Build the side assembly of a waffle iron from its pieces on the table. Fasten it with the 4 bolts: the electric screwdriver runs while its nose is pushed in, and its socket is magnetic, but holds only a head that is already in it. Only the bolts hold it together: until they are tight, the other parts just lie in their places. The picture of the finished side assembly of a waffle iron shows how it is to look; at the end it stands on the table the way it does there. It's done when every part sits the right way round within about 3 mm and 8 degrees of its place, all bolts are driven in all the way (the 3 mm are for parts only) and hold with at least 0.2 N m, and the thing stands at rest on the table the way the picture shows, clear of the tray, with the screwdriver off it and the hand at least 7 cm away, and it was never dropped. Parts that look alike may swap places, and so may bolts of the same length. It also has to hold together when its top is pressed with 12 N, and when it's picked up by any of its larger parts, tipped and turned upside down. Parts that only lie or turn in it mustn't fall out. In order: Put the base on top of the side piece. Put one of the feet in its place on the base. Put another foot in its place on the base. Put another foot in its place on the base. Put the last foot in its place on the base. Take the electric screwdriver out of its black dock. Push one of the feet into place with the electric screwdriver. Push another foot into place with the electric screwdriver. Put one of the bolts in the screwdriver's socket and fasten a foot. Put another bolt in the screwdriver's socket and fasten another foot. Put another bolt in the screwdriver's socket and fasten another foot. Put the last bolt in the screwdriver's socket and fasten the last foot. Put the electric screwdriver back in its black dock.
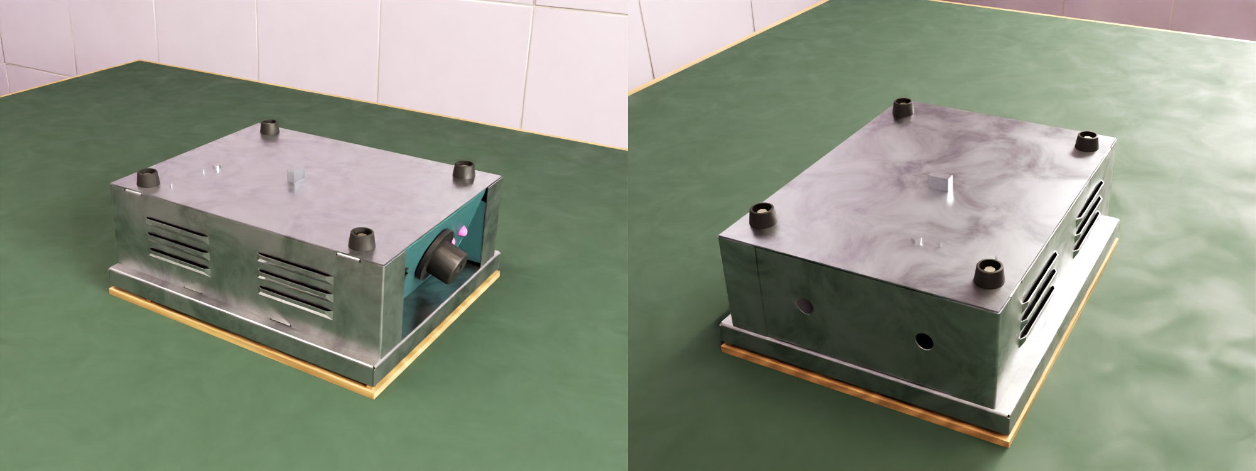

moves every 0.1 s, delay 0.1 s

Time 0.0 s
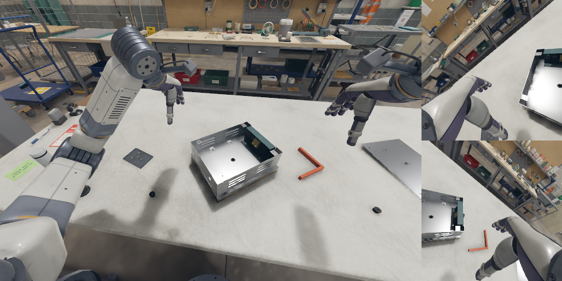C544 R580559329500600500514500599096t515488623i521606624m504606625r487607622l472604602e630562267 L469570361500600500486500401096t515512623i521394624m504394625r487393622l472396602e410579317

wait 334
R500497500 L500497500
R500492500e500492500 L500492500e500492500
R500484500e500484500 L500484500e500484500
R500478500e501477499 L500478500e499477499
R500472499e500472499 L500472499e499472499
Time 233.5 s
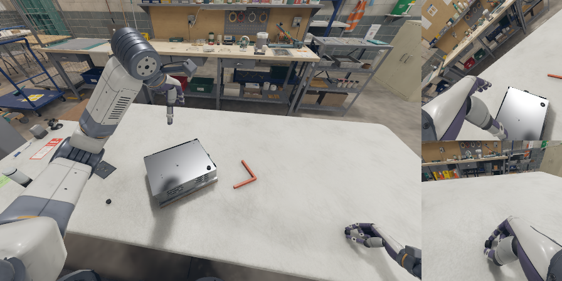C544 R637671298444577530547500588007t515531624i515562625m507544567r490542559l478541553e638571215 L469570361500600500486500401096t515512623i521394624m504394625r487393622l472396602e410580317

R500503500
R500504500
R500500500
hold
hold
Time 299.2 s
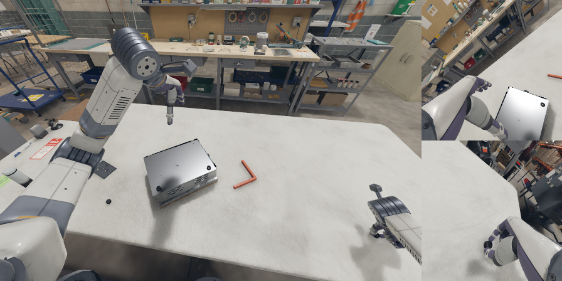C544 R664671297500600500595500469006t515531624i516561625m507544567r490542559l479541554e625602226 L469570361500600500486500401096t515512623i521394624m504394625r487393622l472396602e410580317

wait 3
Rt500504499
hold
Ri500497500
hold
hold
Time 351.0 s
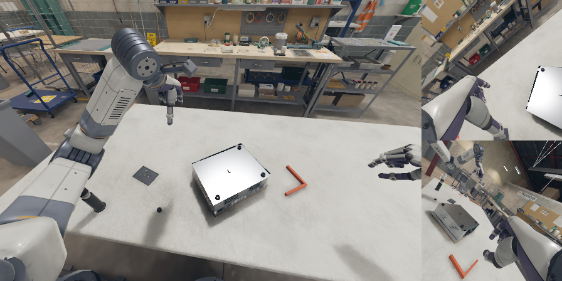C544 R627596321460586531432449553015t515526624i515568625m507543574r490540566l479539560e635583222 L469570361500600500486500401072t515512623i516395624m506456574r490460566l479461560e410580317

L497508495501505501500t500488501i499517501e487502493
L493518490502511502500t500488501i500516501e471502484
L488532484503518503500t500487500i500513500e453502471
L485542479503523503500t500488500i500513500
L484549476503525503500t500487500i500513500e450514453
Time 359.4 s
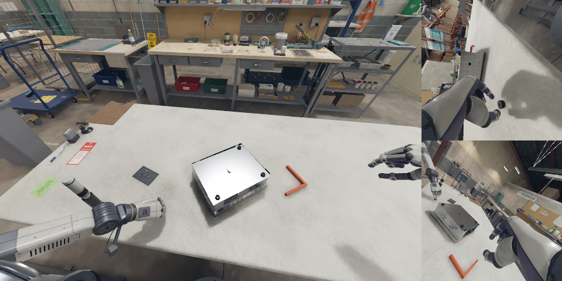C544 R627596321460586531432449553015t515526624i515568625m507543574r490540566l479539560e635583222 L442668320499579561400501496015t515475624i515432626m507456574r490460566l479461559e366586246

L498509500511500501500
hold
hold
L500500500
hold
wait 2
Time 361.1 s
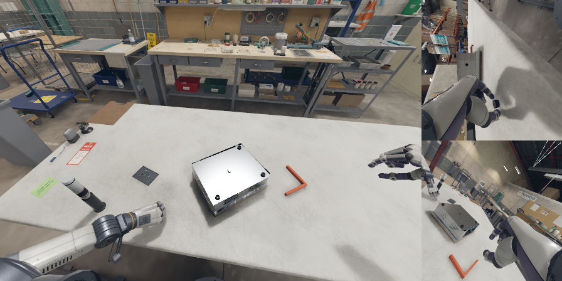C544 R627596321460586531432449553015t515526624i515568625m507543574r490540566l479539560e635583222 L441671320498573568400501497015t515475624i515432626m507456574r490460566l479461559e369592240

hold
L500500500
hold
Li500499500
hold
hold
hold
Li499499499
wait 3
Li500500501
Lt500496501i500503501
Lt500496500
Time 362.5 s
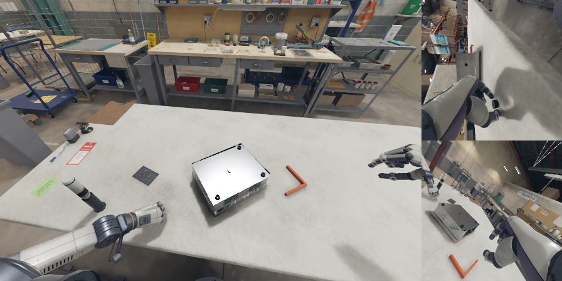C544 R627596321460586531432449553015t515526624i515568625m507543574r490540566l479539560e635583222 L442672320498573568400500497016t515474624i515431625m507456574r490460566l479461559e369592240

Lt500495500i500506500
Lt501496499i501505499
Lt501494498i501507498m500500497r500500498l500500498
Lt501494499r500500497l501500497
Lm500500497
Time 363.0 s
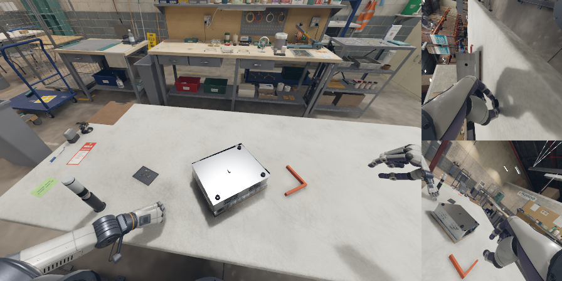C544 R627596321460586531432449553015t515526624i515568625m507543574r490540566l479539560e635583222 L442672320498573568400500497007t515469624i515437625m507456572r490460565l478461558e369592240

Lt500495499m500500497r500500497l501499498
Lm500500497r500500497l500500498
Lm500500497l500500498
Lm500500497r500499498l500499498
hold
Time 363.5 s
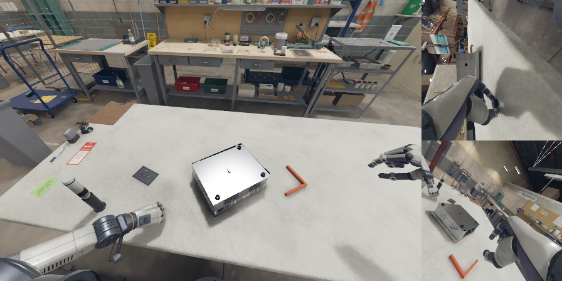C544 R627596321460586531432449553015t515526624i515568625m507543574r490540566l479539560e635583222 L442672320498573568400500497007t515469624i515437625m507456567r491459560l479460554e369592240

hold
Lr499499499
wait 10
L500498501495500500500
L501495502490500500500
L500492504483500500500t501496499
L500493504478500500500e492471546
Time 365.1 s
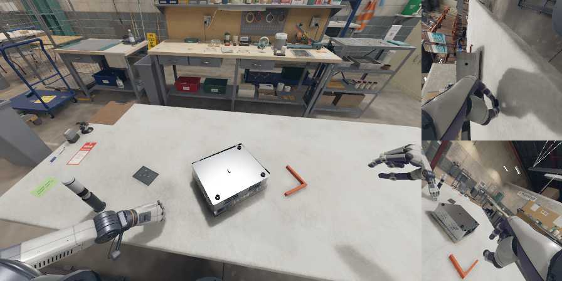C544 R627596321460586531432449553015t515526624i515568625m507543574r490540566l479539560e635583223 L442671320498581559400500497007t515469624i515437625m507456566r490458559l479459554e366587248

L497494505474500500500e496478540
L499496504472500499500
L500497504472500499500
L501497504472500498500
L501499505471500498500
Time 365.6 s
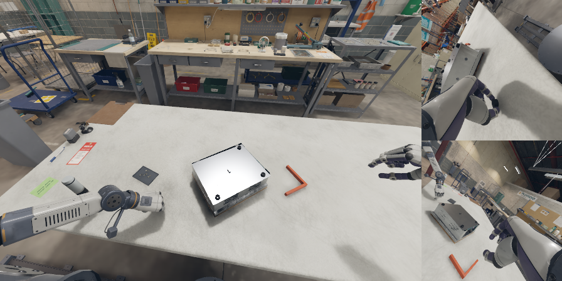C544 R627596321460586531432449553015t515526624i515568625m507543574r490540566l479539560e635583223 L441669321499598519400499497007t515469624i515437625m507456566r490458559l479459554e367583263

L501499506471500499500
L501500506471500499500
L500500505472500499500
L500501504472500499500
L500501504472500500500
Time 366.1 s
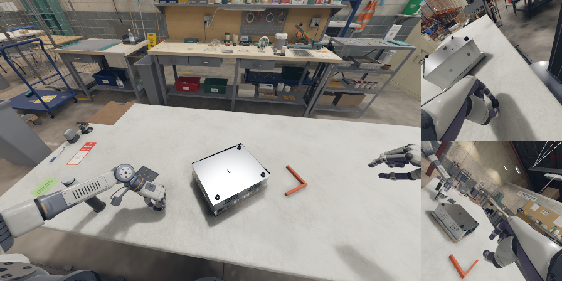C544 R627596321460586531432449553015t515526624i515568625m507543574r490540566l479539560e635583222 L441669322502596472400501496007t515469624i515437625m507456566r490458559l479459554e376595274

L500502505473500500500
L500504505476500500500
L500505503481501500500
L500505502485501500500
L500503501490500500500
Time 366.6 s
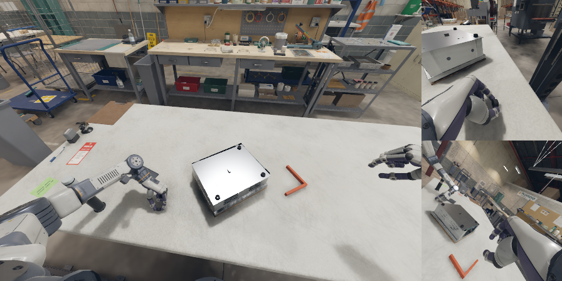C544 R627596321460586531432449553015t515526624i515568625m507543574r490540566l479539560e635583222 L441671322502579439400500497007t515469624i515437625m507456566r490458559l479459554e389602285

hold
hold
hold
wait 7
L500502500t500495499
L500503500
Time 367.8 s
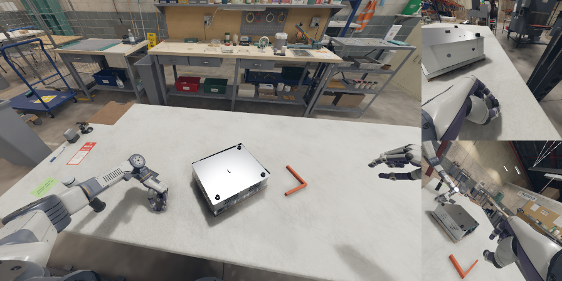C544 R627596321460586531432449553015t515526624i515568625m507543574r490540566l479539560e635583222 L441671322502576436400500496007t515469624i515437625m507456566r490458559l479459554e390603286

L500504500
L500504500
L500504500
L500500499
L500499499
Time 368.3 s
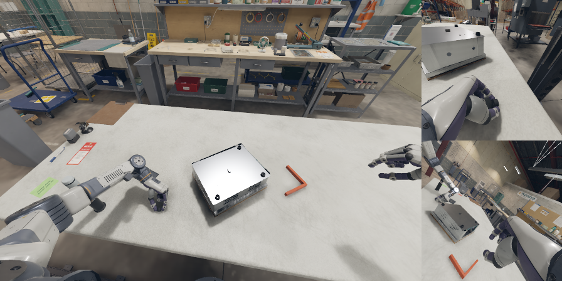C544 R627596321460586531432449553015t515526624i515568625m507543574r490540566l479539560e635583223 L441672323502577436400500496007t516468624i515437625m507456566r490458559l479459554e391604286

hold
hold
hold
hold
hold
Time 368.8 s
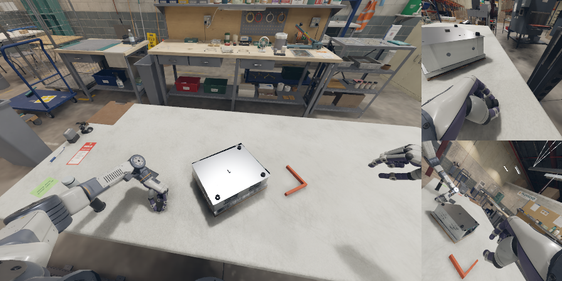C544 R627596321460586531432449553015t515526624i515568625m507543574r490540566l479539560e635583222 L441672322502576436400500496007t515468624i515437625m507456566r490458559l479459554e391604286

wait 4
Lt500496499i501503500
Lt500499500i500501500
Lt500501500i500499500
Lt500503500i500497499
Lt500504500
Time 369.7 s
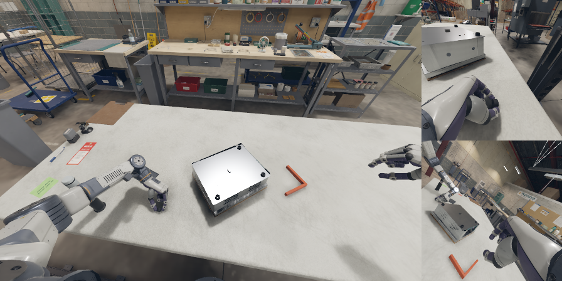C544 R627596321460586531432449553015t515526624i515568625m507543574r490540566l479539560e635583222 L441672322502576436400500496009t515470624i515435625m507456566r490458559l479459554e391604286

Lt500503500i500498500
Li500500501
hold
Li500501500
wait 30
L500500499504500500500
L500499497510500501500
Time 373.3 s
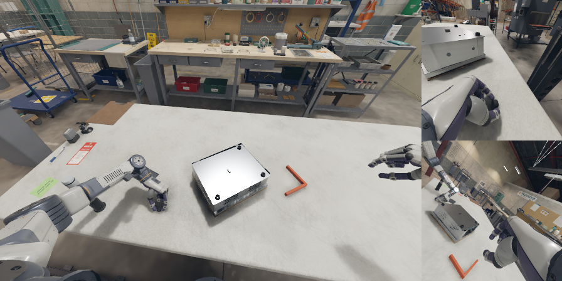C544 R627596321460586531432449553015t515526624i515568625m507543574r490540566l479539560e635583222 L441672322502577437400500496012t515473624i516434625m507456566r490458559l479459554e390603286

L499498495517500501500
L499497494524500501500
L500496493529500501500t500501500i500499500m500500502r500500502l500501501
L501496493531500501500t500502500l500500502
L501498493532500500500i500498500m500499504r500500503l500500503
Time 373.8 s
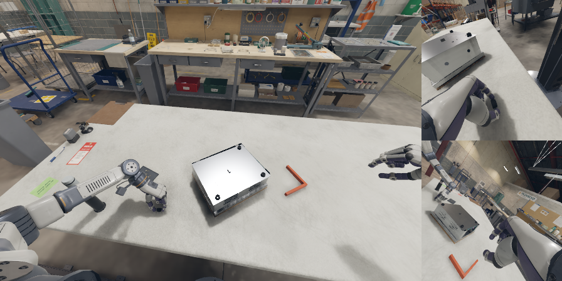C544 R627596321460586531432449553015t515526624i515568625m507543574r490540566l479539560e635583222 L441671321500596471400499497014t515473624i516433625m507456568r490458560l478460555e377596273

L500499494531500500500m499499504r500500503
L499500494531500500500
L500500494531500501500m500500502r500500502l500500502
L500501494531500501500m500500502r500500502
L501501495531500500500
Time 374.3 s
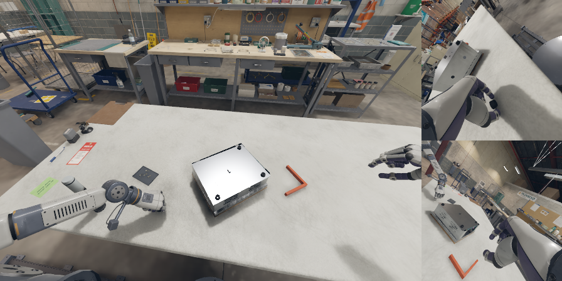C544 R627596321460586531432449553015t515526624i515568625m507543574r490540566l479539560e635583222 L441671320498597523400499496016t515474624i516432625m506456572r490459564l478459558e367584261

L501501495531500500500m500500502r500501501l501501501
L502501495530500500500r500501501
L502502495528501500500m500501501
L500504496526500501500l500501501
L498506496523500501500
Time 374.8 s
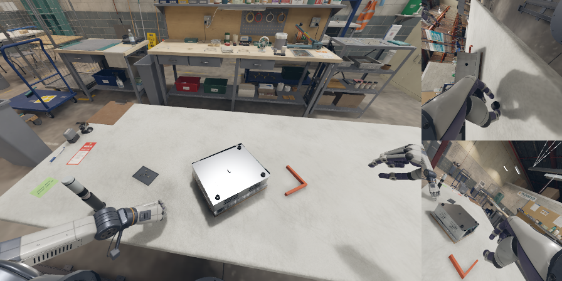C544 R627596321460586531432449553015t515526624i515568625m507543574r490540566l479539560e635583222 L442670319498576565400501497015t515474624i516432625m506456574r490460566l479461559e368590242

L498506497519499501500
L499504498513500501500
L500503500507500501500
L500501500
hold
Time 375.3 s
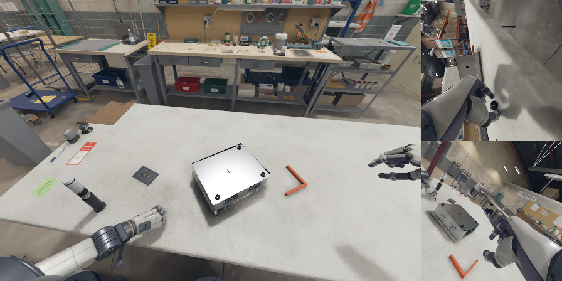C544 R627596321460586531432449553015t515526624i515568625m507543574r490540566l479539560e635583222 L442672319497562579400500497015t515474624i516432625m506457574r490460566l478461560e373597229

L500500500
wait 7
Lt500496500i500503500
hold
Lt500496500i500504500
Lt500497500i500504500
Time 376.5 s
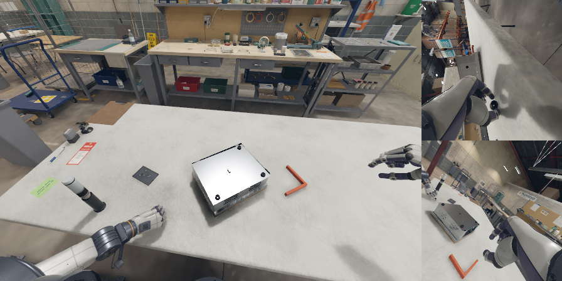C544 R627596321460586531432449553015t515526624i515568625m507543574r490540566l479539560e635583222 L442672319497562579400500497011t515471624i516434625m506457574r490460566l478461560e373597229

Lt500499500i500501500
Lt500495499i500504499m500500498r500500498l501499498
Lt500495499i500505499m500500497r500500497
Lm500500497l501500497
Lt500496499m500500497r500500497l500500498
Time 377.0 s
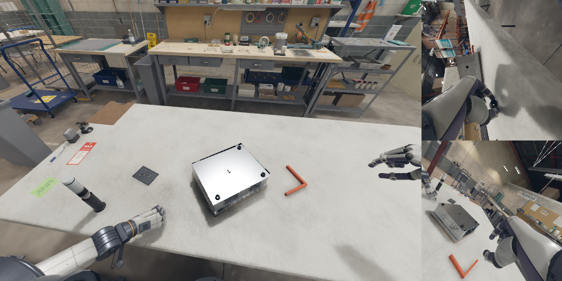C544 R627596321460586531432449553015t515526624i515568625m507543574r490540566l479539560e635583222 L442672319497562579400500497006t515468624i516437625m506457572r490460564l479460558e373597229

Lt500495499m500500497r500500497l500500498
Lm500500497l500500498
Li500505499m500500497r500499498l500499498
hold
Lt500495499i501505499l500499499
Lr500499499
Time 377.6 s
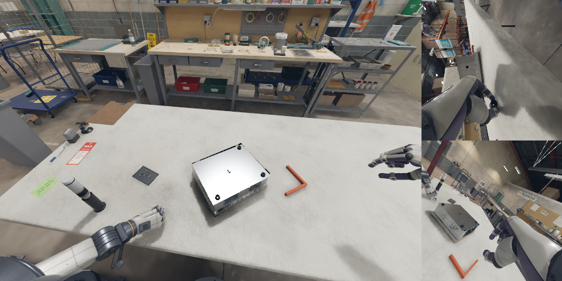C544 R627596321460586531432449553015t515526624i515568625m507543574r490540566l479539560e635583222 L442672319497562579400500497006t515468624i515438625m507456567r490459560l478459554e373597229

hold
hold
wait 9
Lt501495499
hold
hold
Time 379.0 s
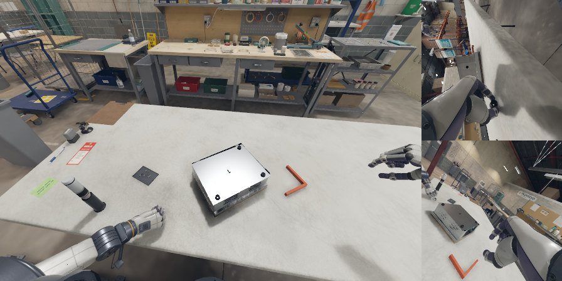C544 R627596321460586531432449553015t515526624i515568625m507543574r490540566l479539560e635583222 L442672319497562579400500497006t515468624i516438625m507456567r490458559l478459554e373597229

hold
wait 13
L500498500
L502489503498498498500
L504478507494495495500
L509472514489491490500
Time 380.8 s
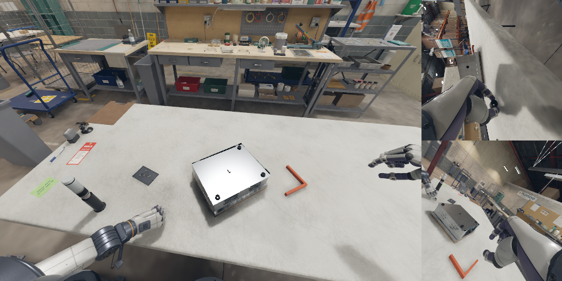C544 R627596321460586531432449553015t515526624i515568625m507543574r490540566l479539560e635583222 L442669319497563578400501495006t515468624i516438625m507456567r490458559l478459554e373596229

L512472519484488486500
L516475521482486483500e503508516
L517478521481486482500
L518481521481486482500e512520514
L518483521481486483500
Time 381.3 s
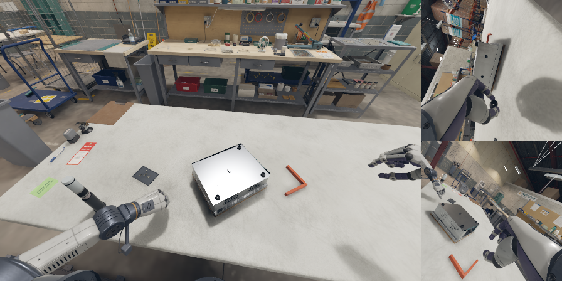C544 R627596321460586531432449553015t515526624i515568625m507543574r490540566l479539560e635583222 L449658327501582557407521472006t515468624i516438625m507456567r490458559l478459554e374600237

L519484521481485483500
L519484522481485483500
L519485522481486483500
L520485522481486483500
L520485522481486483500
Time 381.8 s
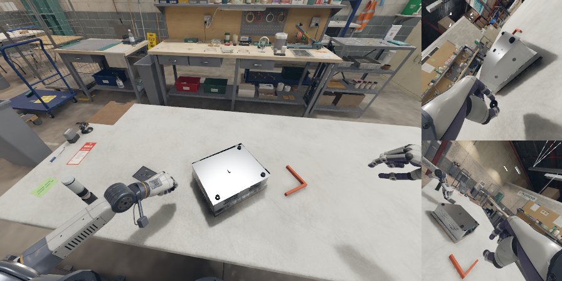C544 R627596321460586531432449553015t515526624i515568625m507543574r490540566l479539560e635583222 L458651337516594530425532442006t515468624i516438625m507456567r490458559l478459554e384613245

L521484523481485483500
L521485523481485484500
L521485524481485484500
L521485525481485483500
L521486525482486483500
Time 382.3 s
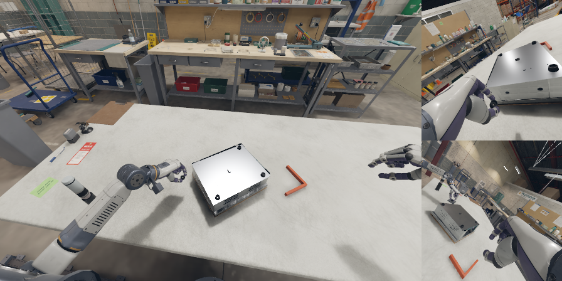C544 R627596321460586531432449553015t515526624i515568625m507543574r490540566l479539560e635583222 L469644347538592507451526417006t515468624i516438625m507456567r490458559l478459554e398623257

L521487526482486483500
L520488527482486484500
L518490525483486485500
L516494522485488486500
L513500517488491489500
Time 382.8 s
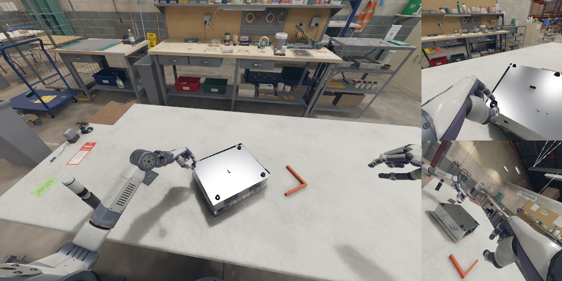C544 R627596321460586531432449553015t515526624i515568625m507543574r490540566l479539560e635583222 L479638359563578493478508403006t515468624i516438625m507456567r490458559l478459554e412628268

L509504513492493493500t500495498
L505505507495496496500
Lt500495499
L500500500500500500500
hold
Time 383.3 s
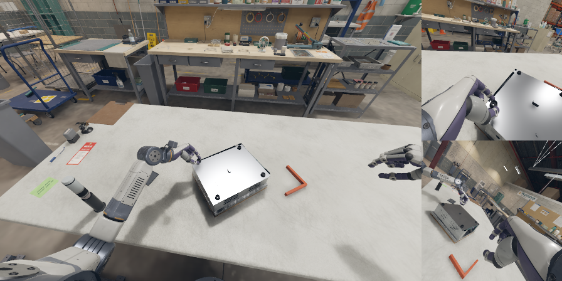C544 R627596321460586531432449553015t515526624i515568625m507543574r490540566l479539560e635583222 L483638364571570490486500401006t515468624i516438625m507456567r490458559l478459554e416628270

hold
hold
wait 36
L500501500
L500503500
L500505500
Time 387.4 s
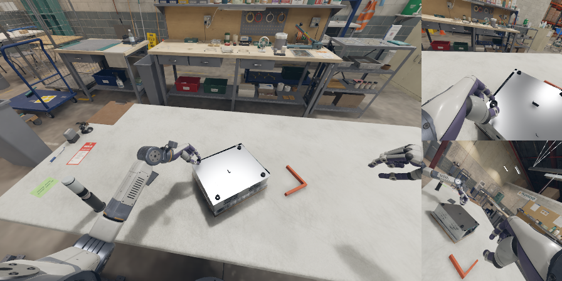C544 R627596321460586531432449553015t515526624i515568625m507543574r490540566l479539560e635583222 L483639363570571490486500401006t515468624i516438625m507456567r490458559l478459554e416628270

L500506500
L500506500
L500506500
L500506500
L500506500
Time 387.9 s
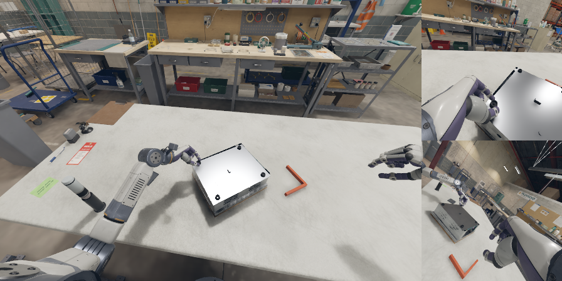C544 R627596321460586531432449553015t515526624i515568625m507543574r490540566l479539560e635583222 L483642363570571490486500401006t515468624i516438625m507456567r490458559l478459554e417629270

L500505500
L500504500
L500503500
L500503500
L500503500
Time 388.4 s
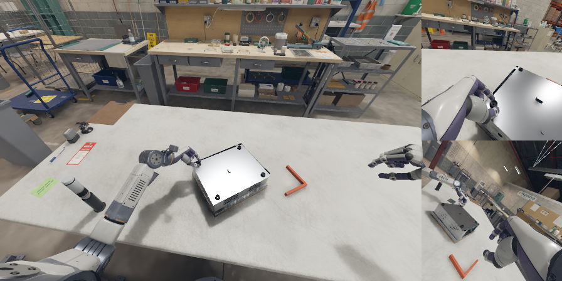C544 R627596321460586531432449553015t515526624i515568625m507543574r490540566l479539560e635583222 L483644363570571490486500401006t515468624i516438625m507456567r490458559l478459554e417629269

hold
L500500500
hold
Li500506498
hold
hold
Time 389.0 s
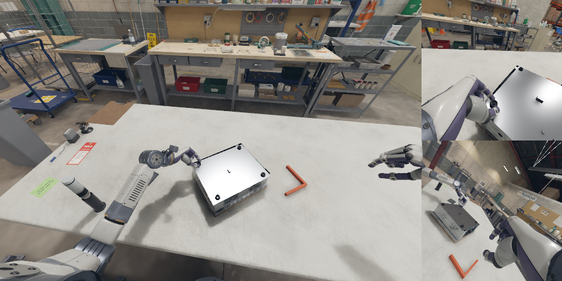C544 R627596321460586531432449553015t515526624i515568625m507543574r490540566l479539560e635583222 L483644363570571490486500401006t516468624i515438625m507456567r490458559l478459554e417629269

hold
Li501505499
hold
hold
hold
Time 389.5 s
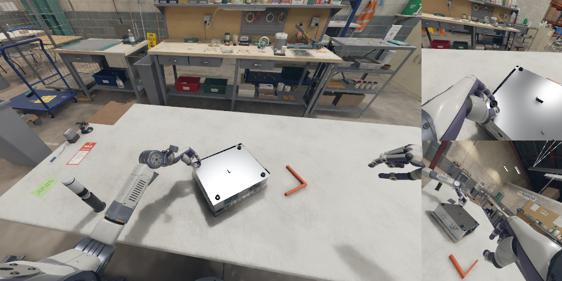C544 R627596321460586531432449553015t515526624i515568625m507543574r490540566l479539560e635583222 L483644363570571490486500401006t516468624i516438625m507456567r490458559l478459554e417629269

hold
Lt499495498
hold
hold
hold
hold
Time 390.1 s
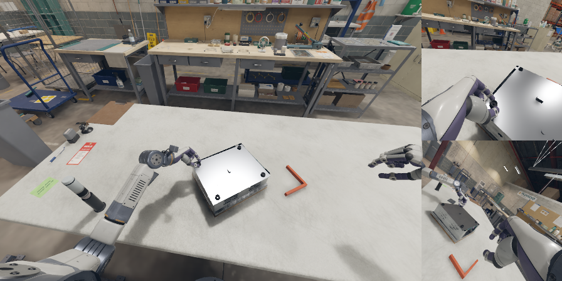C544 R627596321460586531432449553015t515526624i515568625m507543574r490540566l479539560e635583222 L483644363570571490486500401006t515468624i516438625m507456567r490458559l478459554e417629269

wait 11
Lt500496499
hold
hold
hold
hold
hold
hold
hold
hold
hold
Lt500497500i500504499
Lt500499500i500501500
Lt500501500i500499500
Lt500503500i500497500
Lt500505500i500495500
